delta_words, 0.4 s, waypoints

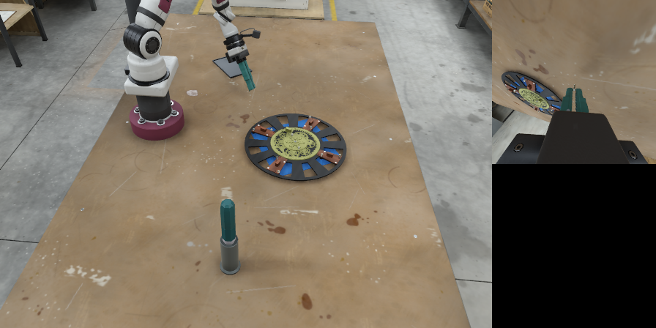R 20 750 1176, 37 83 -41, 34 29 89, 6. Camera 1563, 0 69 72, 100 0 0

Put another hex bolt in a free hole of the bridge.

R right 55 up 7 near 117 tipnear 5 cw 10 tipright 25 close 6
